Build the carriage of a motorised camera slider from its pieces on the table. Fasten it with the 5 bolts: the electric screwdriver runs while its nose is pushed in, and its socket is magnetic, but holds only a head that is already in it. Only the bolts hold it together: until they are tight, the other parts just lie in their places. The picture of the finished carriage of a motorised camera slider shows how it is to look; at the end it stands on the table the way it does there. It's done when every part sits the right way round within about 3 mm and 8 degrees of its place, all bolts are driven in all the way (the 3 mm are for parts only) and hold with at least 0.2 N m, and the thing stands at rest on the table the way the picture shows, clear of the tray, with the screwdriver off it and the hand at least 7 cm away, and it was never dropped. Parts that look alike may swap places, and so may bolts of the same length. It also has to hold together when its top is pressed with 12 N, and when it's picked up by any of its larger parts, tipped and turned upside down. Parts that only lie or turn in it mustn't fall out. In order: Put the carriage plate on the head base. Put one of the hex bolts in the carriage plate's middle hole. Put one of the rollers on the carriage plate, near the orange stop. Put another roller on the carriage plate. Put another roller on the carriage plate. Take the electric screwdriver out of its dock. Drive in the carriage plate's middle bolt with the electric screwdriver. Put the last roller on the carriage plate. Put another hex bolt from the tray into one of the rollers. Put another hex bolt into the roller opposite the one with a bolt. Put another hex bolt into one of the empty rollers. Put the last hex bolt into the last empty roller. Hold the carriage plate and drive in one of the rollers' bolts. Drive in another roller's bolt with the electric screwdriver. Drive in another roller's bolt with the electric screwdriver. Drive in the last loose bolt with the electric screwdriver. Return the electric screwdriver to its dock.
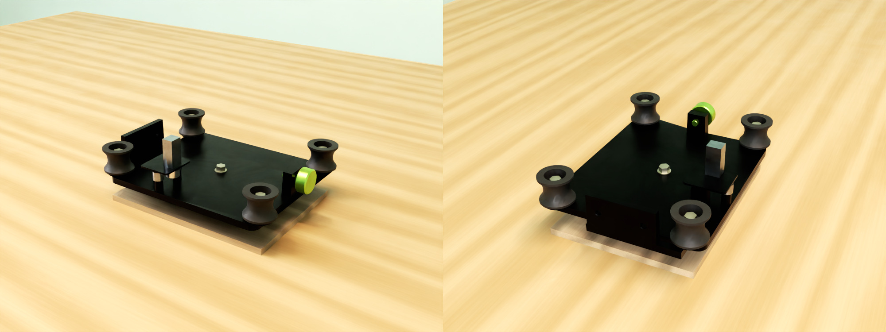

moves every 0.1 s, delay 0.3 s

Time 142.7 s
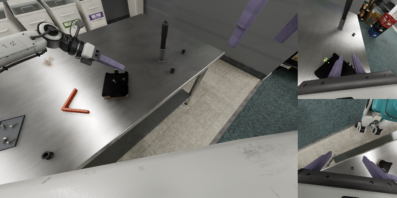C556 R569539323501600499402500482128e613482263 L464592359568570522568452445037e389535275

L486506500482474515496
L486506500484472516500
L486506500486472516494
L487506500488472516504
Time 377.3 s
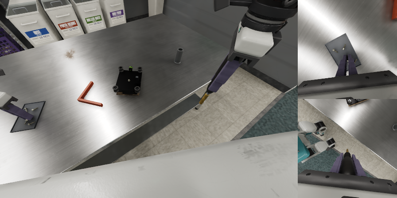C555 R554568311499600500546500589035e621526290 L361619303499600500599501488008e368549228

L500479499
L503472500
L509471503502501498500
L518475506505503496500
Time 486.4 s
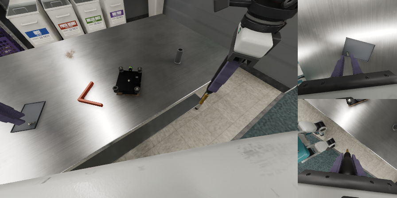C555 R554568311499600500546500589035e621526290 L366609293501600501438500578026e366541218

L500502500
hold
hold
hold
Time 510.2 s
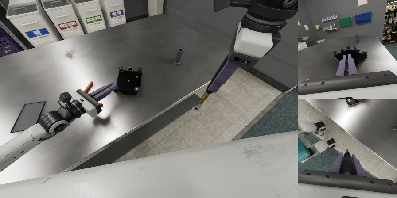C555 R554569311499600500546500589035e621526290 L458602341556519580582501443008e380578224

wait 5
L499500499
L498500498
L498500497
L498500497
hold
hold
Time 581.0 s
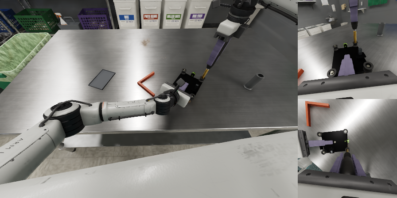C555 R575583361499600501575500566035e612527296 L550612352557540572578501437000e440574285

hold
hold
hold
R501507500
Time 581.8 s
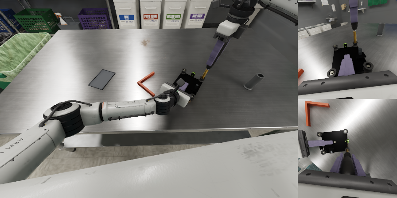C555 R575583360499600501575500566035e612527296 L550611352557540572578501437000e440574285

R501507500
hold
hold
hold
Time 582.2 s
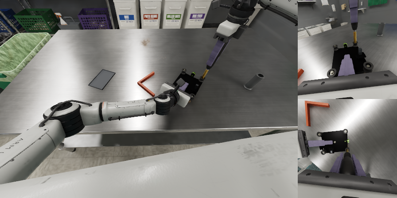C555 R575583360499600501575500566035e612527296 L550611352557540572578501437000e440574285

R500507500
hold
hold
hold
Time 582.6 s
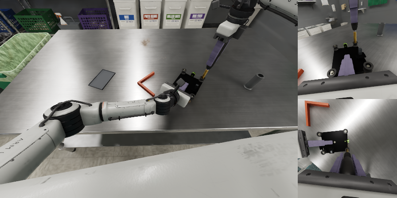C555 R575584361499600501575500566035e612527296 L550612352557540572578501437000e440574285

hold
R501506500
hold
hold
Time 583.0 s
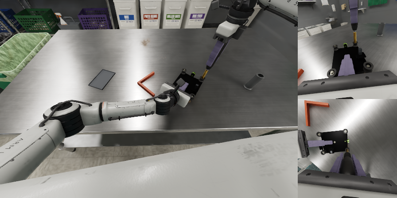C555 R575584361499600501575500566035e612527296 L550612352557540572578501437000e440574285

Re496531504
Le501499500
Re499513501
hold
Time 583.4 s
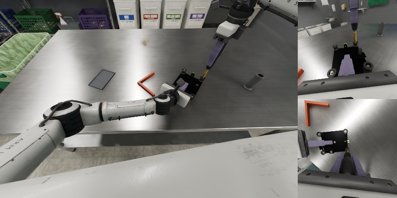C555 R575584361499600501575500566035e612527296 L550611352557540572578501437000e440574285

R500505500
R500499500
R500492500
R500486500
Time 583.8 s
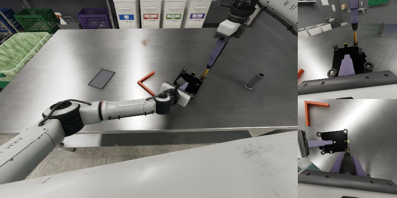C555 R575583361499600501575500566035e611534297 L550610352557540572578501438000e439574286

R500479500
R500480500
R500486500e498490501
R500491500
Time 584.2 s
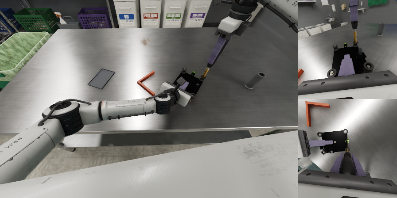C556 R575580360499600501575500566035e610532297 L550610352557540572578501437000e439573285

R500493501e500493500
R500495501
R500498500
hold
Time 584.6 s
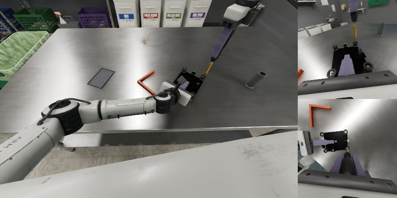C555 R574573361499600501574500567035e610529299 L550610352556540573579501439000e440574284

hold
hold
hold
hold
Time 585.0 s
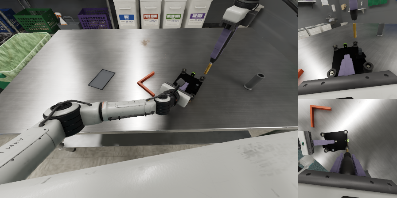C555 R575573360499600501575500566035e610529298 L551611352557540572578501437000e440574285

hold
hold
hold
R500499500
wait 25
R499499501500499500500
R497499502500497500500
R491499507500491500500
R485499512500484499500
R477499518500476499500
R471499522500470500500
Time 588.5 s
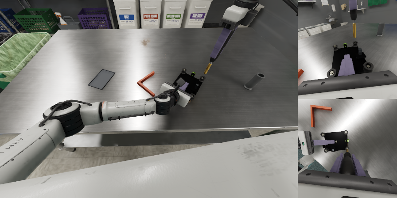C555 R574573361499600501574500567035e609528298 L550611352557540572578501437000e439574285

R469500523500469500500
R472502521501472500500
R480503516501479500500
R488504510501487500500
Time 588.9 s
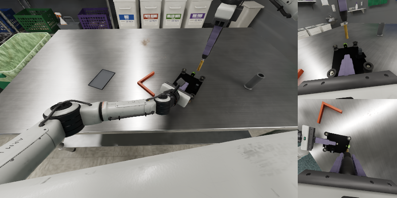C555 R565573368499600500547501588035e599527305 L550611352557540572578501437000e439574285

R494503505501494500500
R498502502
R499500500
hold
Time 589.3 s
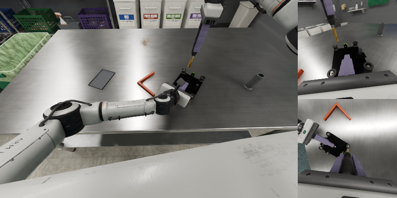C556 R556575375500600500517500599035e588526311 L551611352557540572578501437000e440574285

hold
hold
hold
hold
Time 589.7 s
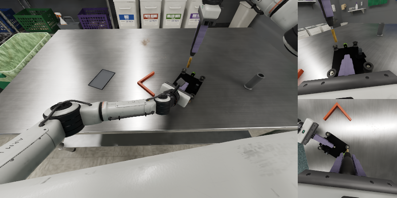C555 R555575376500600501515499599035e588526311 L550611352557540572578501437000e439574285

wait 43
R499500501
R496503501
R494506502
R493507502
R495506502
R497505501
R499504501
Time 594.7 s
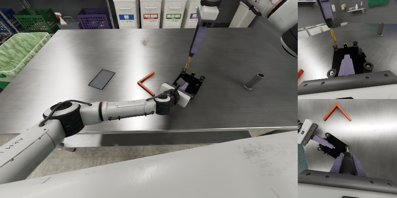C555 R554577376500600500515500599035e587527311 L550611352557540572578501437000e439574285

R500503500
R500501500
R500502500
R500503500
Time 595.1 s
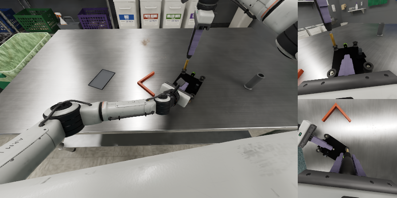C555 R552580377500600501515500599035e586528312 L550611352557540572578501437000e439574285

R500505500
R500506501
R501505501
R501505501
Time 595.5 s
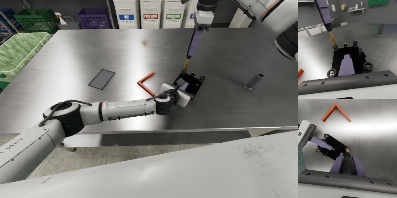C555 R552580377500600500515500599035e586528312 L550611352557540572578501437000e440574285

hold
hold
R502504500500500500500
R502504500
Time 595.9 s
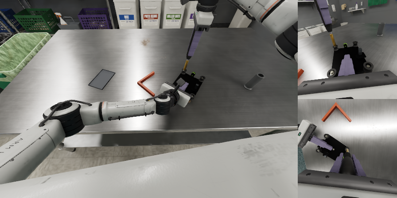C555 R552581377500600500515500599035e586529312 L550611352557540572578501437000e440574285

hold
hold
R502503500
R502502500
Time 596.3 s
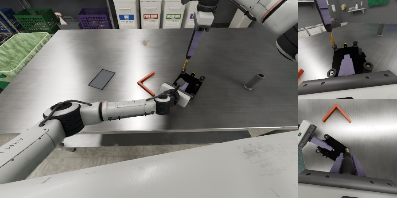C555 R552581377498600501515500599035e587529312 L551611352557540572578501437000e440574285

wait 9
R501504500
R500505500
hold
R502504500
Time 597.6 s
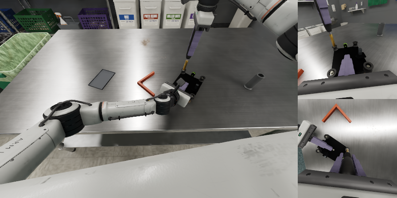C555 R552580377498600501515499599035e587529312 L550611352557540572578501437000e440574285

R504504500
R505504499
R506504499
R507504500
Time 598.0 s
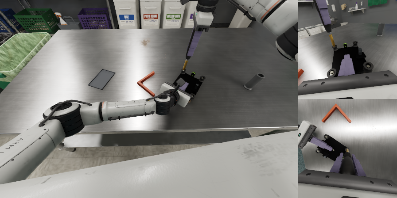C555 R551581377498600501515499599035e587529312 L550611352557540572578501437000e440574285

hold
hold
R502504500
R500504500
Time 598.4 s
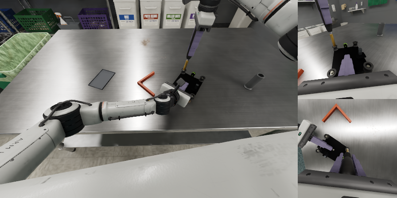C555 R553580377497600501515500599035e588529311 L550611352557540572578501437000e440574285

R499504500
R499505500
R500505501
hold
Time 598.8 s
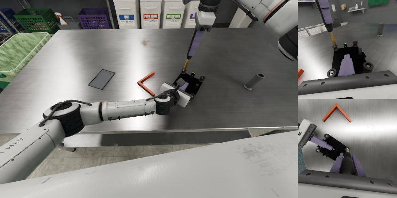C555 R553580376498600501515500599035e588529311 L550611352557540572578501437000e440574285

R501503500
R501502500
R501502500
hold
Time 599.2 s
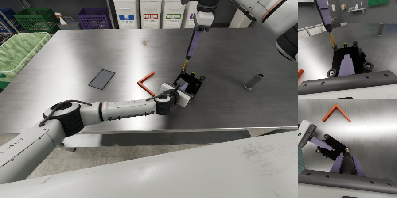C555 R552581377498600501515500599035e587529312 L550611352557540572578501437000e440574285

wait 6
R501500500
R501496500
R501492500
R500487500
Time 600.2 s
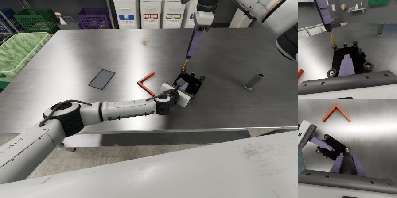C555 R552580377499600501515499599035e587529312 L550611352557540572578501437000e440574285

R500486500
R499488500
R500492500
R500495500
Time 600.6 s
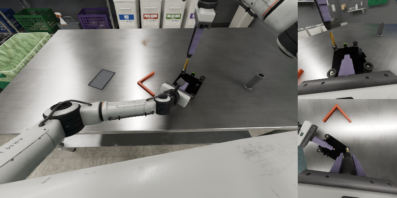C556 R552577376499600500515500599035e586527312 L550611352557540572578501437000e439574285

R500497500
hold
hold
hold
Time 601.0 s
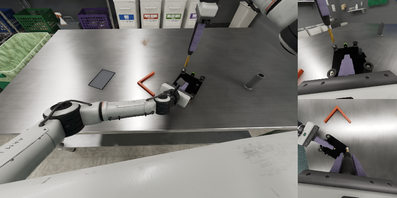C555 R552574376499600500515500599035e585526312 L550611352557540572578501437000e440574285

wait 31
R500499500500499500500
R501499501500498500500
R503498501500493500500
R504498501500488500500
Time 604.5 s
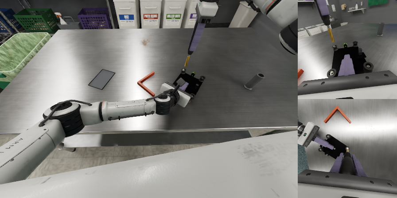C555 R552574376499600500515500599035e585526312 L550611352557540572578501437000e439574285

R505499501500484500500
R506501501500481500500
R505502501500484500500
R503504501500489500500
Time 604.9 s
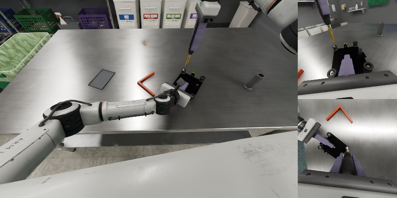C556 R553573377499600500505500600035e586525312 L550611352557540572578501437000e440574285

hold
R501501500
R501500500500500500500
hold
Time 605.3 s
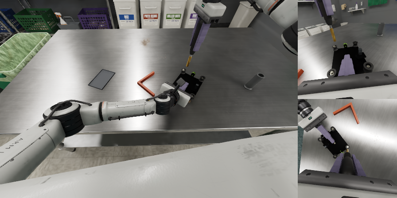C555 R555575377499600500482500598035e587526311 L550611352557540572578501437000e439574285

R500499500
hold
hold
hold
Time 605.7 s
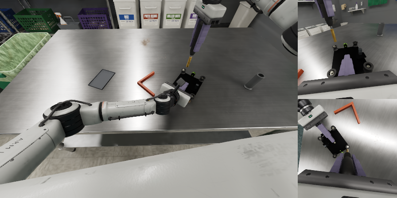C555 R555575377499600500481500598035e587526311 L550611352557540572578501437000e439574285

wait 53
R499500500
R498501500
R494503499
R491506498
R491507499
R493507500
R496505500
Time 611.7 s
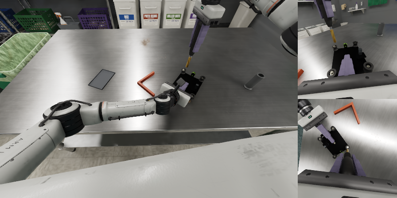C555 R554576377499600500481500598035e586526311 L550611352557540572578501437000e439574285

R499504500
R500502500
R500501500
R500501500
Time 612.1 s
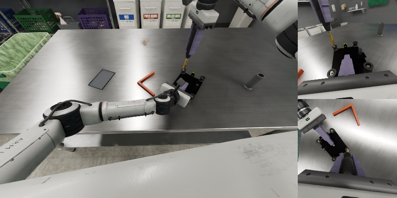C555 R551579377499600500481500598035e586528312 L550611352557540572578501437000e440574285

R500502500
R500503500
R500505500
R501505500
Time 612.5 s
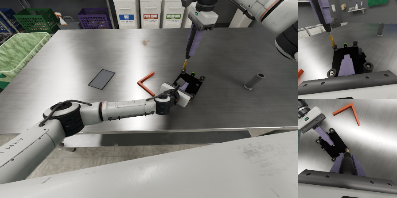C555 R551580377499600500481500598035e586528312 L550611352557540572578501437000e440574285

R503504500
R504503500
R505504500
R505504500
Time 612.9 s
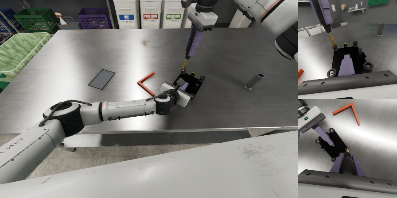C555 R551581377499600501481499598035e586529312 L550611352557540572578501437000e440574285

R506504500
R506504500
R506504500
hold
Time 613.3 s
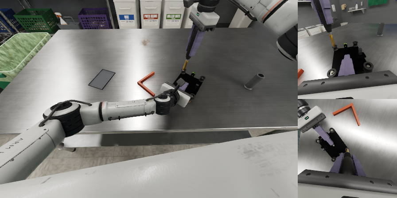C555 R552581377497600500480499598035e587529311 L550611352557540572578501437000e440574285

hold
hold
R500504501
R499504501
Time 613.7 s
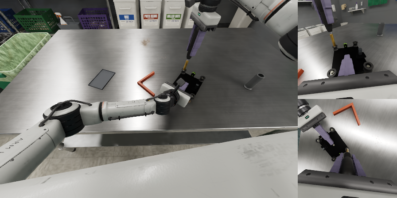C555 R553581377497600501480499598035e588529311 L551611352557540572578501437000e440574285

R499504500
R498504500
hold
R499503499
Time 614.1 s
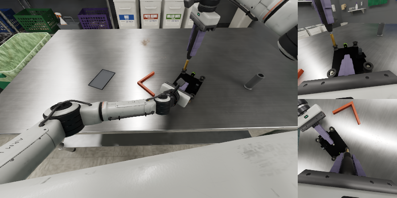C555 R553581377499600501481499598035e587529311 L550611352557540572578501437000e440574285

R499501499
hold
hold
hold
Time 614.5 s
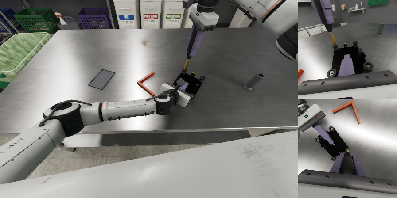C555 R553581377500600501481499598035e587529312 L550611352557540572578501437000e440574285

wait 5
R499504500
R500505500
hold
R499504499
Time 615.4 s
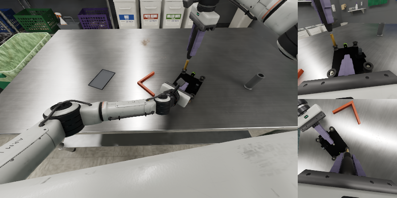C555 R553580377500600501481499598035e587529311 L550611352557540572578501437000e440574285

R497504499
R496504498
R496504498
R496504498
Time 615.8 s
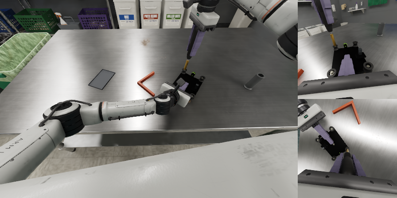C555 R553581377500600501481499598035e587529312 L550611352557540572578501437000e440574285

R497504499
hold
R500504501
R502504502
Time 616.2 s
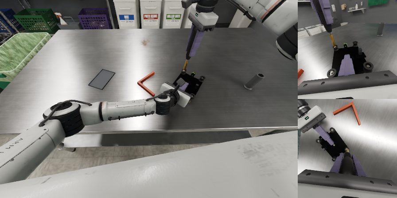C555 R551581376500600500481500598035e587529312 L550611352557540572578501437000e440574285

R503504502
R504504503
hold
hold
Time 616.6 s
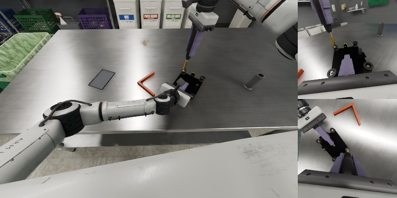C555 R551581376499600500481500598035e586529312 L550611352557540572578501437000e440574285

R501503501
R501502501
hold
hold
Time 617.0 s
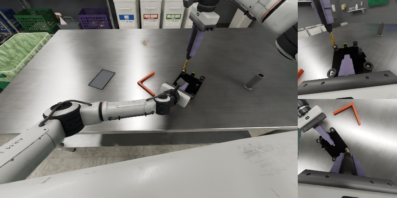C555 R552580377498600500481500598035e587529312 L550611352557540572578501437000e440574285

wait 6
R501501502
R501498501
R501494501
R501489501
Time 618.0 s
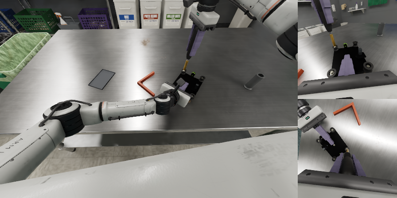C555 R552580377499600500481500598035e586529312 L550611352557540572578501437000e440574285

R500485500
R500487500
R500491500
R500494500
